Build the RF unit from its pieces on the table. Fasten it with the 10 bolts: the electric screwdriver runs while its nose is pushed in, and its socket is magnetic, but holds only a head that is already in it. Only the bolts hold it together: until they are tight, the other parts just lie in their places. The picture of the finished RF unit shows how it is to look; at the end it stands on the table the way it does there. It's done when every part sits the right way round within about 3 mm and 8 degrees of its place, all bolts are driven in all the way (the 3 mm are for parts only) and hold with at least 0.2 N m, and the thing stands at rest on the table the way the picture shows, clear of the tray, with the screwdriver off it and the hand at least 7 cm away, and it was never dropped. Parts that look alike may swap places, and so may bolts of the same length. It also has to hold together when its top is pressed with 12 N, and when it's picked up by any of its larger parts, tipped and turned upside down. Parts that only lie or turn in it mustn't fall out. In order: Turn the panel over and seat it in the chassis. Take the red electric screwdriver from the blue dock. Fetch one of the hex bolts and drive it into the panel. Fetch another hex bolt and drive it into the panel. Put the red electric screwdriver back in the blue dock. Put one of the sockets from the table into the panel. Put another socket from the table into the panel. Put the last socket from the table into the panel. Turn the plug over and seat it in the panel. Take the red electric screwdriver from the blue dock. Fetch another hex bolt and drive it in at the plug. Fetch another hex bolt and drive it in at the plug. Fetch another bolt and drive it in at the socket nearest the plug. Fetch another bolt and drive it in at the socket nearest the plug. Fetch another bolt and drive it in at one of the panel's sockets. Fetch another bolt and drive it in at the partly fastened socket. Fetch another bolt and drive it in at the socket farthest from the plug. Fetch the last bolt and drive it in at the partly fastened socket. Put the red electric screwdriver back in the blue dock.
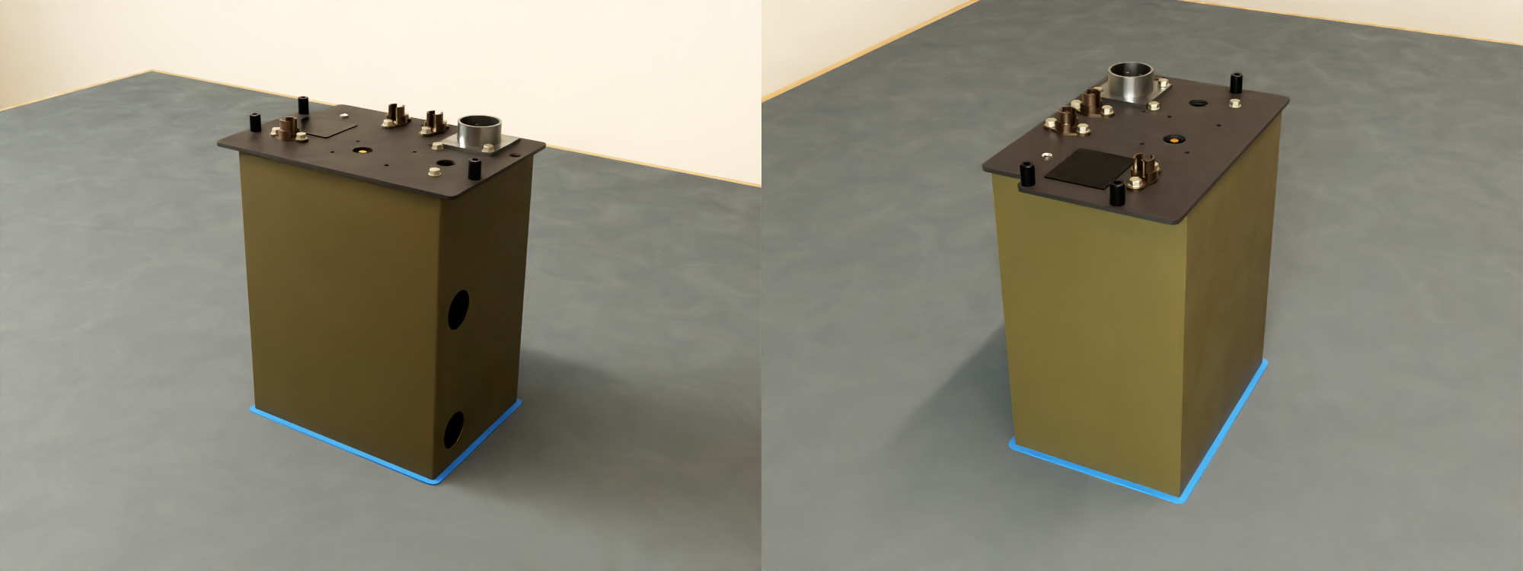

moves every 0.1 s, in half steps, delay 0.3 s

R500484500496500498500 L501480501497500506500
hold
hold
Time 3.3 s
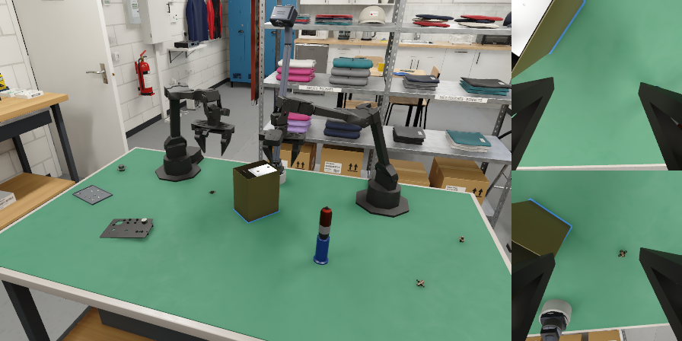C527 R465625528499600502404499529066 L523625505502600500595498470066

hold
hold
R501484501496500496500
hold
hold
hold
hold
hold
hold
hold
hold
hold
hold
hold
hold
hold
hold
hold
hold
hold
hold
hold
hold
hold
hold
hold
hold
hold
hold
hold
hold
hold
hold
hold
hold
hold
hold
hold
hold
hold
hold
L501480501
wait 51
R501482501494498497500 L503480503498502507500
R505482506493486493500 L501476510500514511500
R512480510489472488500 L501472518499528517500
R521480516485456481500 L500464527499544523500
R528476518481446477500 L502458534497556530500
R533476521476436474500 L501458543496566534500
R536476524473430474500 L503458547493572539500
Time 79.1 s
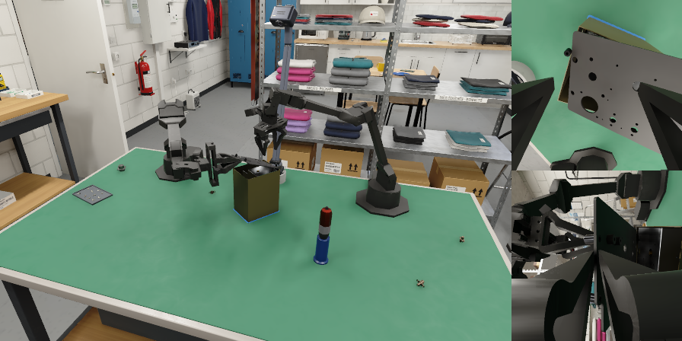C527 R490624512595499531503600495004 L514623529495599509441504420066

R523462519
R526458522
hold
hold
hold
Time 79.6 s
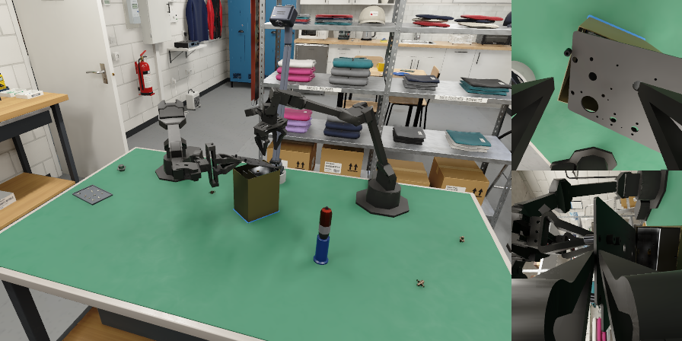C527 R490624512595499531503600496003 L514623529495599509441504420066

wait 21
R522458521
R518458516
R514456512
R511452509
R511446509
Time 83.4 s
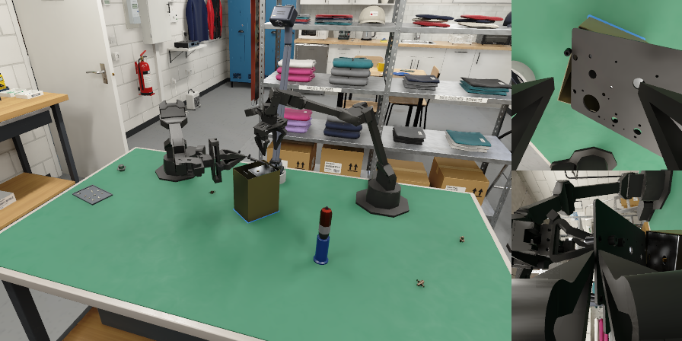C527 R493620511595499531502600496003 L514623529494599509441504420066

R514484512
R514482512
R514480512
R512478513
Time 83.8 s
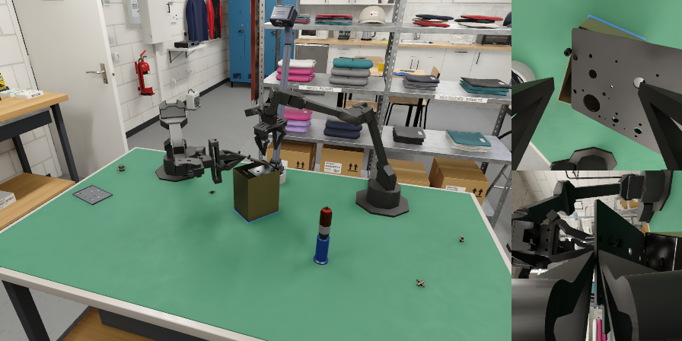C527 R492620510595499531503600495003 L514623529494599509441504420066

R511478512
R515474516
R521468519
R522466521
hold
R522464521
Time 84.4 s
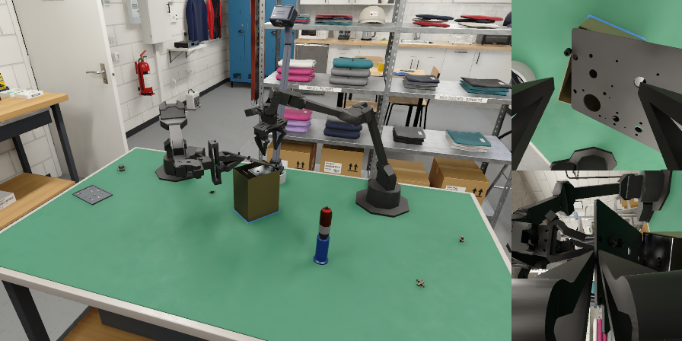C527 R492621510595499532503600495003 L514623529494599509441504420066

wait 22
R519458521
R516450518
R514440517
R512434516
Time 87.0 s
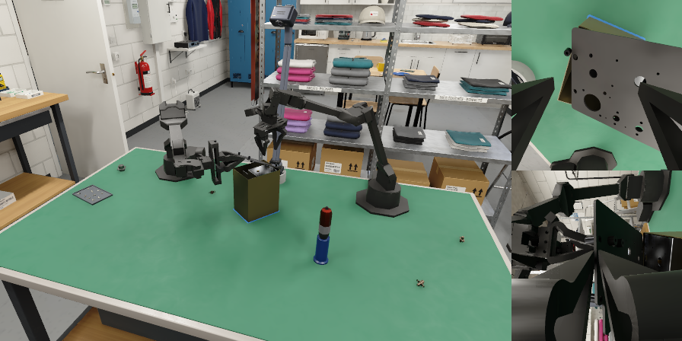C527 R492621510595499531502600496003 L514623529494599509441504420066

R509432516
R506430516
R508436514
R514442515
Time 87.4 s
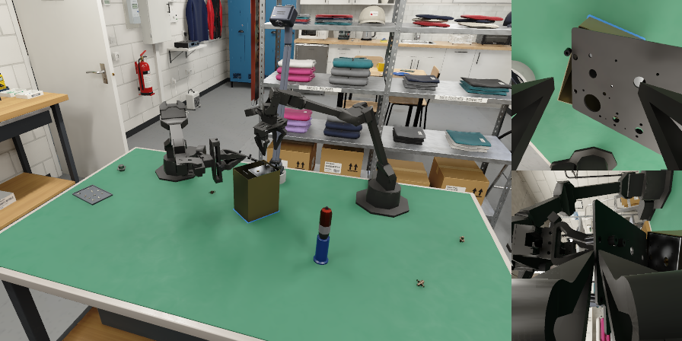C527 R493619510595499532502600497003 L514623529494599509441504420066

R517452512
R521462511
R522466512
R524468514
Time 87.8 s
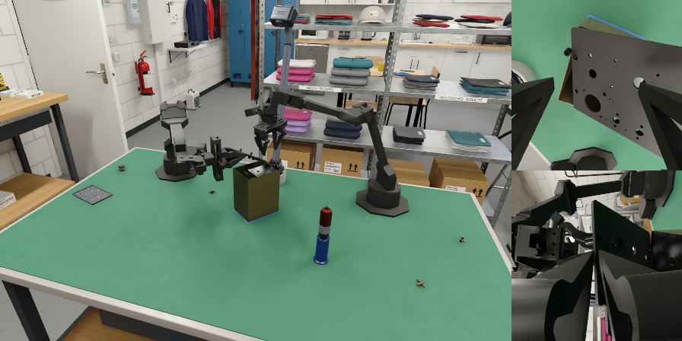C527 R494618511594499533501600498003 L514623529494599509441504420066

R521472514
R517474512
R512480513
R512484513
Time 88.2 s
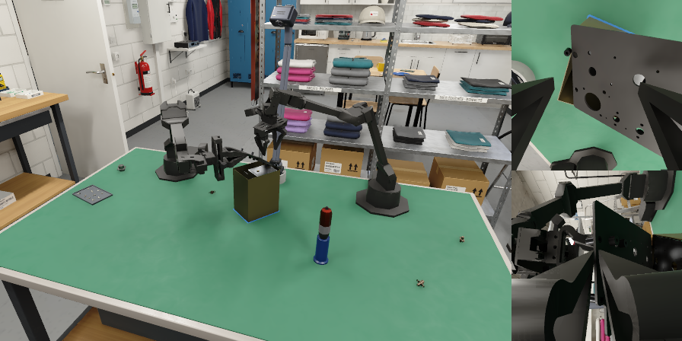C527 R495617510595499532502600497003 L514623529494599509441504420066

R509486513
hold
R507486513
R507486513
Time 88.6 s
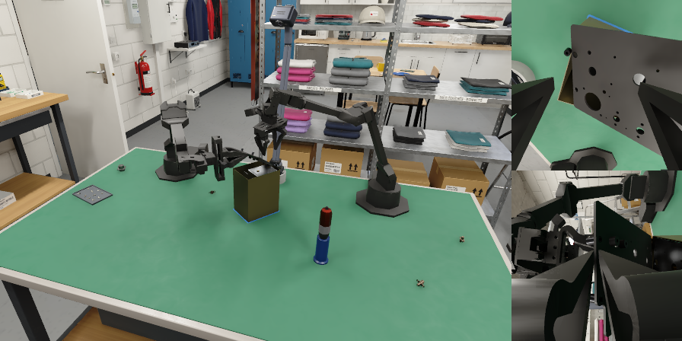C527 R495617510595499532502600495003 L514623529494599509441504420066

R505486512
hold
R511482515
R516478520
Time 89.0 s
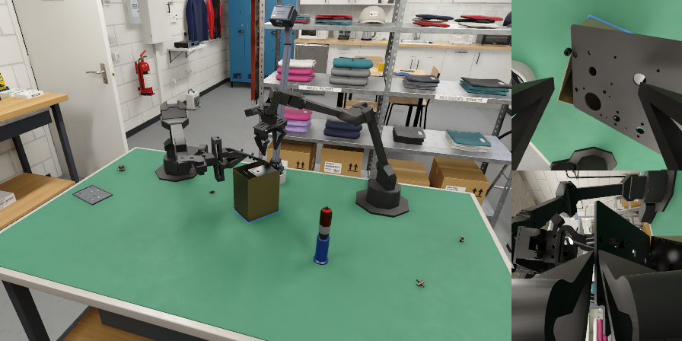C527 R495618510595499532503600495003 L514623529494599509441504420066

hold
R518476522
hold
hold
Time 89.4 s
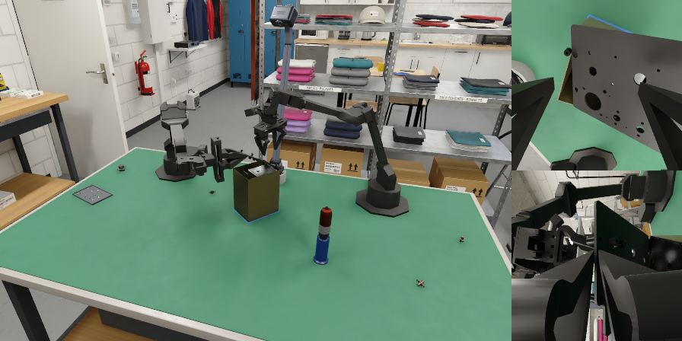C527 R494619510595499532503600495003 L514623529494599509441504420066

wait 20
R520466522
R518460519
R516454515
R514450512
R511448512
R515450516
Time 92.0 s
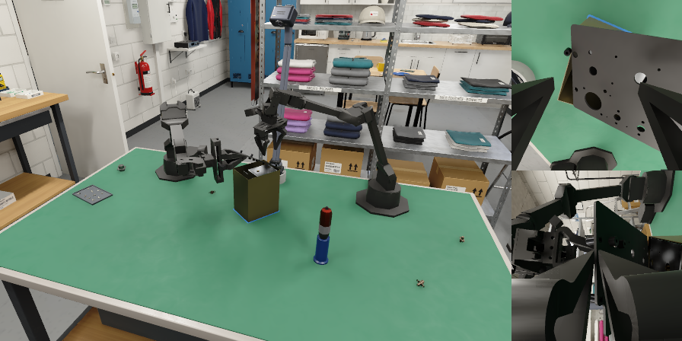C527 R494619509595499531502600496003 L514623529494599509441504420066

R518450516
R498476504494500497500 L501480501500500506500
hold
hold
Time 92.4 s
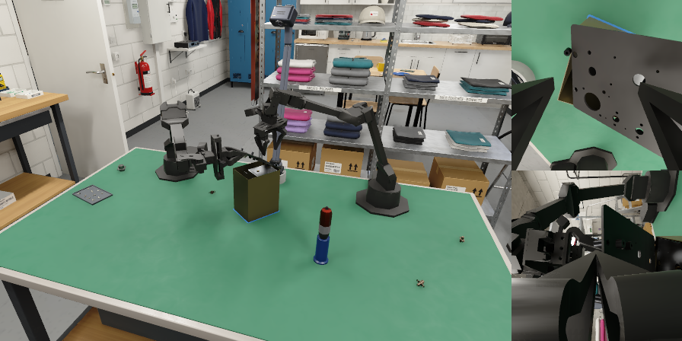C527 R495616509595499532503600496000 L514623529494599509441504420066

hold
hold
hold
hold
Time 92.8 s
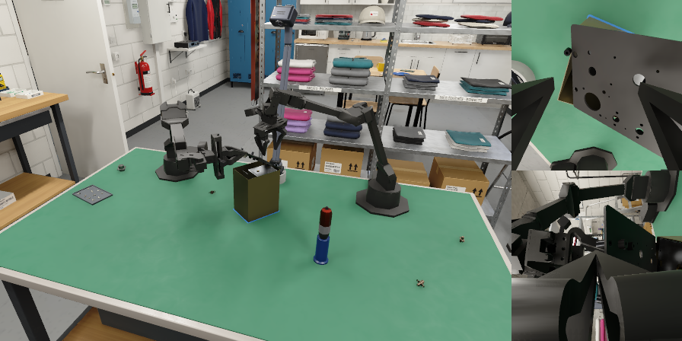C527 R495615509595499532502600496000 L514623529494599509441504420066

hold
hold
hold
hold
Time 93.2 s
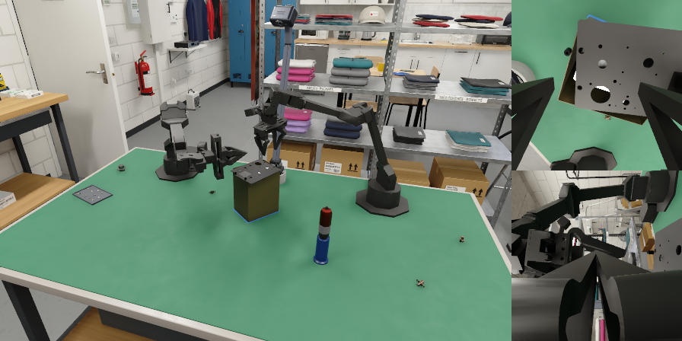C527 R495615509595499532502600496000 L514623529494599509441504420066

hold
hold
hold
hold
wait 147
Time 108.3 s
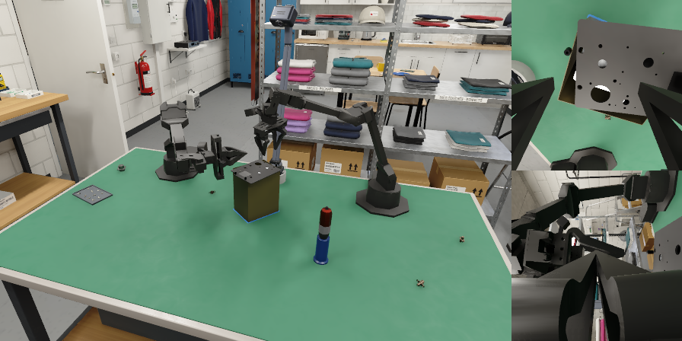C527 R495616509595499532502600496000 L514623529494599509441504420066

hold
hold
hold
hold
hold
hold
hold
hold
hold
hold
hold
L503480500
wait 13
R496476504493500495524
R479478498492496500500
R459482489490494504500
R439486475490492510500
R426494462492492512500
R428510458497490514500
R439526458500490511500
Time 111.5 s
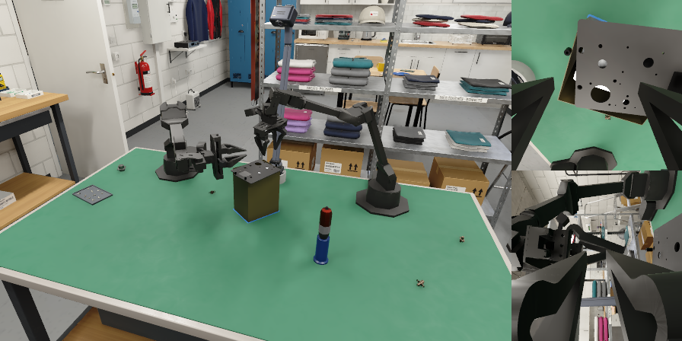C527 R493615509594500534502600495019 L514623529494599509441504420066

R459542467500488508500
R477548478501490504500
R495548491501490501500
R506542500
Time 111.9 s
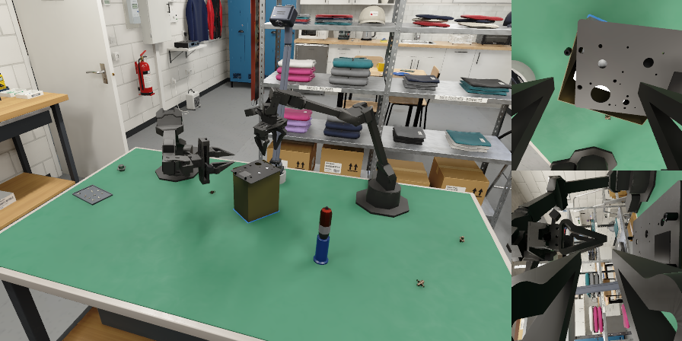C527 R483619503592508539494600494024 L514623529494599509441504420066

R510530505499496499500
R511518506
hold
hold
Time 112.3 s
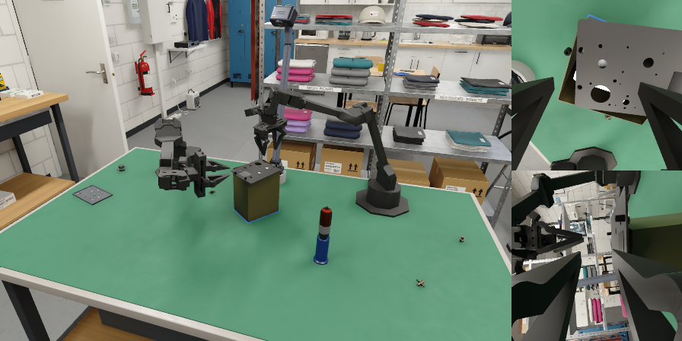C527 R480629500590509543491600498024 L514623529494599509441504420066

hold
hold
hold
hold
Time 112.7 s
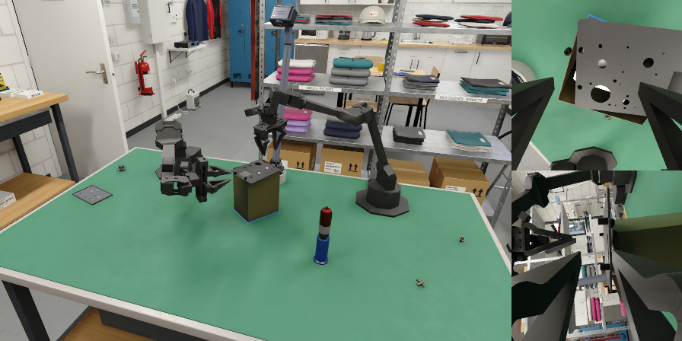C527 R481633501589509544491600498024 L514623529494599509441504420066

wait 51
R505486506
R512484510493500498500
R523484516
R533482524490500498500
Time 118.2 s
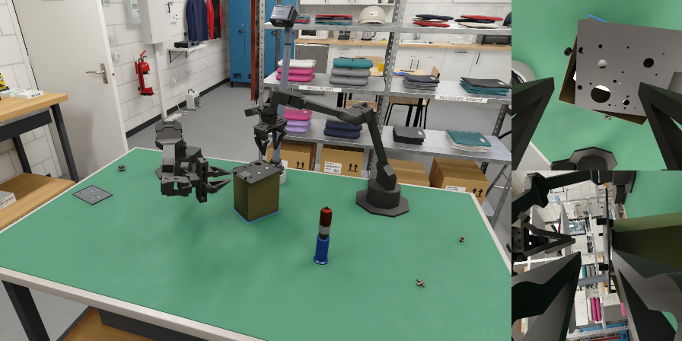C527 R481633501589509544491600498024 L514624529494599509441504420066

R541478530
R543470531
R541466530492500497500
R534462525
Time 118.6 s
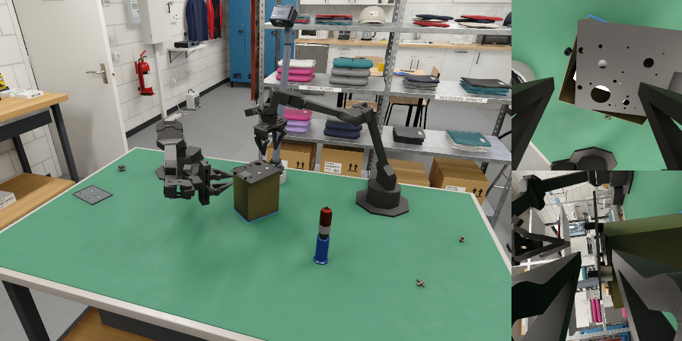C527 R484637502590509543490600499024 L514624529494599509441504420066

R526460519
R516458515
hold
hold
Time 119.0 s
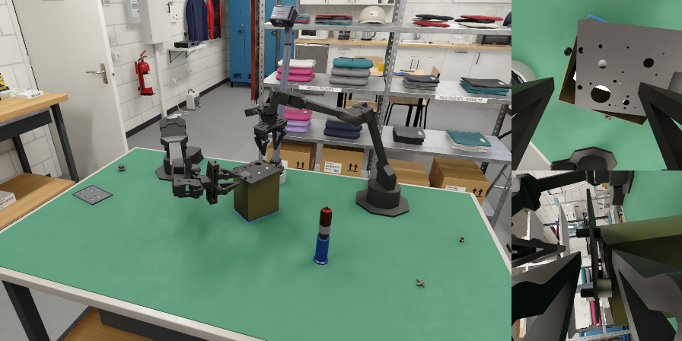C527 R490638505589510544490599499024 L514624529494599509441504420066

hold
hold
hold
hold
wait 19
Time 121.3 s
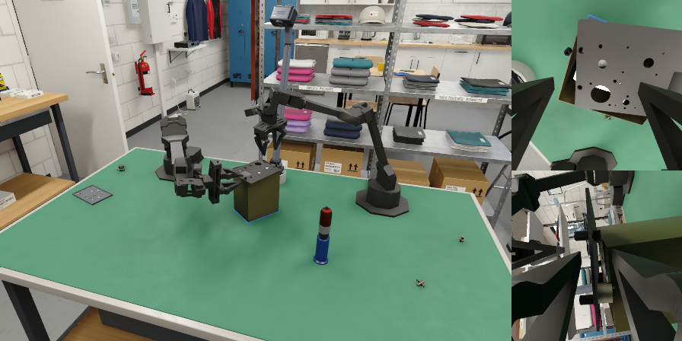C527 R491638506590510543490599499024 L514624529494599509441504420066

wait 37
R503456506
R501452504492498494500
R501450504
hold
R503456503490498495500
R503458503
hold
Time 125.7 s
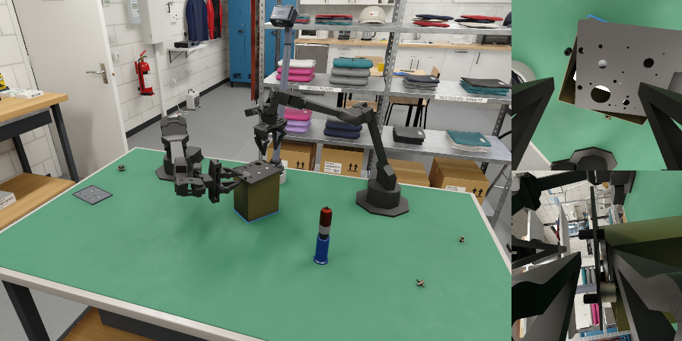C527 R491637506589509544490599499024 L514624529494599509441504420066

hold
hold
R503464506493500495476
hold
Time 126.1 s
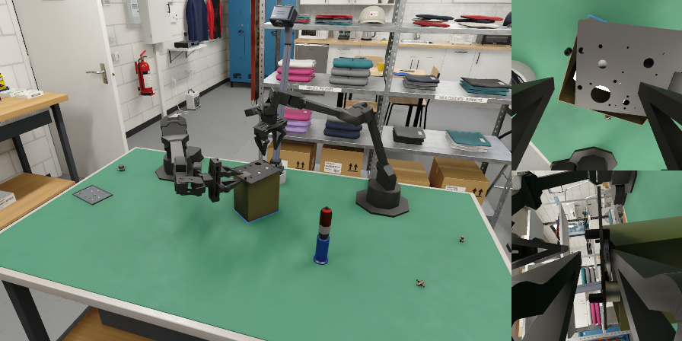C527 R491637506589510544490600498024 L514624529494599509441504420066

hold
hold
hold
hold
hold
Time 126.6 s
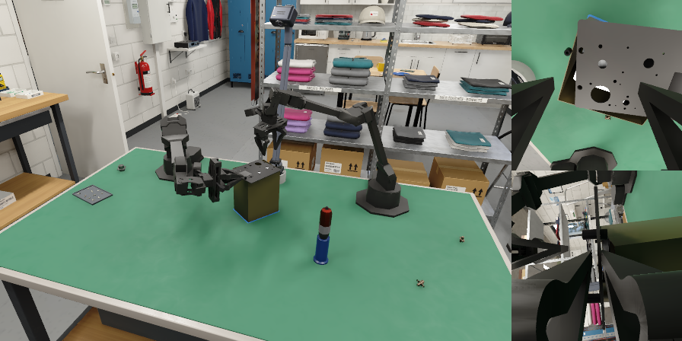C527 R491637506589509544490600498002 L514624529494599509441504420066

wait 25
R503444506
R501420507490500493500
R501402510
R501390510489502491500
R499392517485506490500
R495408524479512492500
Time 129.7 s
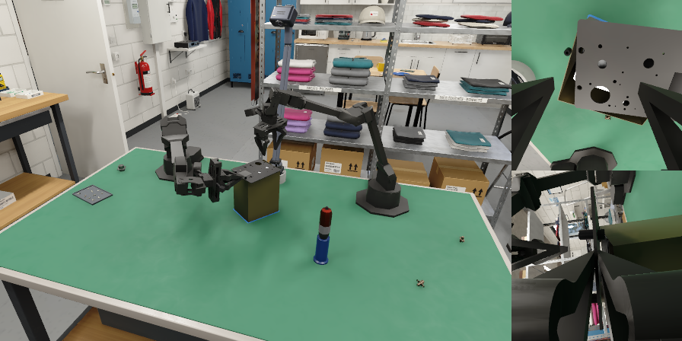C527 R491637506589510544489599500002 L514624529494599509441504420066

R492426532478516494500
R489438538477518496500
R487444536479516498500
R486444532482514498500
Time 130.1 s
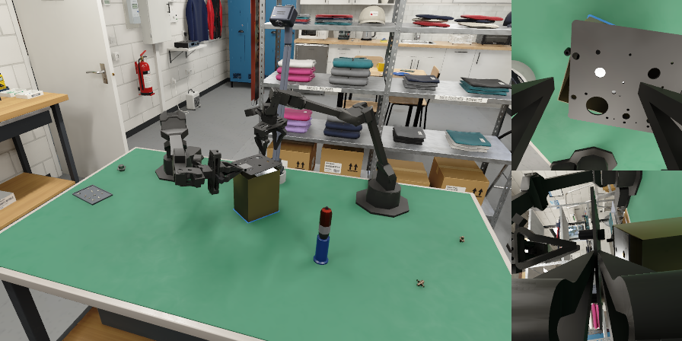C527 R491630508591511540490599496002 L514624529494599509441504420066

R489446524
R492448515487506495500
hold
R494450505
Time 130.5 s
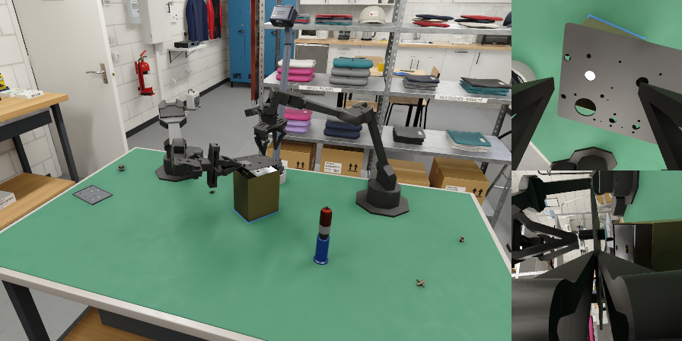C527 R490628513593515533487599491002 L514624529494599509441504420066

hold
hold
hold
hold
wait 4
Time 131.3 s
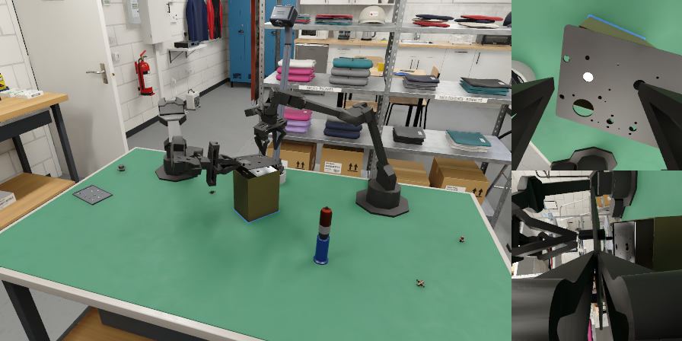C527 R489628513594516531486599490002 L514624529494599509441504420066

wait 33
R495454510490506490500
R494460514492512488500
R491462519492518486500
R489462521491520487500
R486460521492520488500
R488458519490518490500
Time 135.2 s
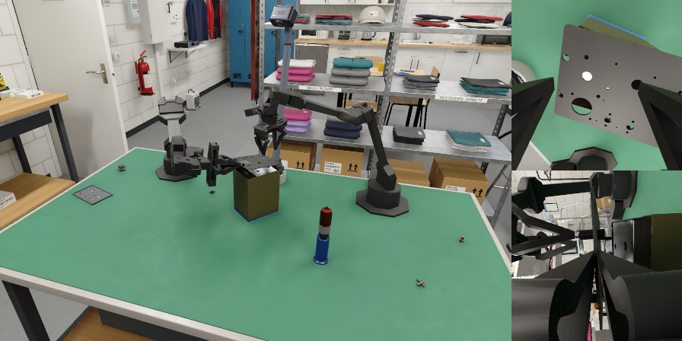C527 R489629514594515529487599490002 L514624529494599509441504420066

R490456515
hold
hold
hold
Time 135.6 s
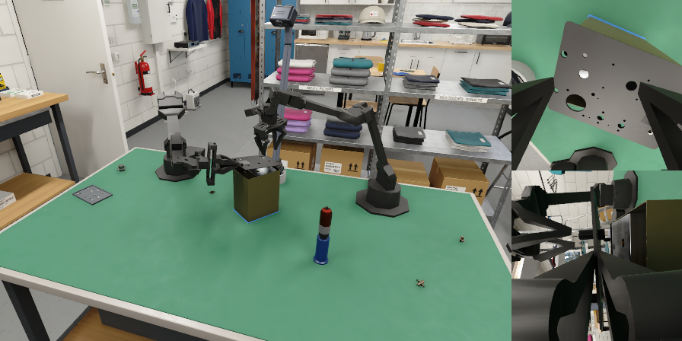C527 R488631517597514520488599491002 L514624529494599509441504420066

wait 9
R496452501
R499456501
R499464501
R500472500
R499480499
R499480499
